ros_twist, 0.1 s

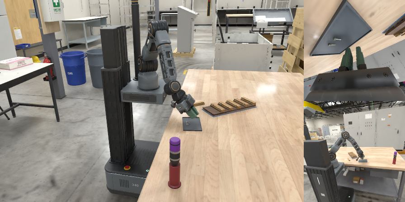R 400 -340 51, 64 -1 -77, 35 90 27, 13. Base. Camera 471 -1516 616, -23 89 -38, 97 24 -3

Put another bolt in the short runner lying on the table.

twist: {linear: {x: -0.060, y: -0.070, z: -0.002}, angular: {x: -0.59, y: -0.23, z: 0.83}}
gripper: {position: 0.013}
cmd_vel: {linear: {x: 0.000, y: 0.000}, angular: {z: 0.00}}
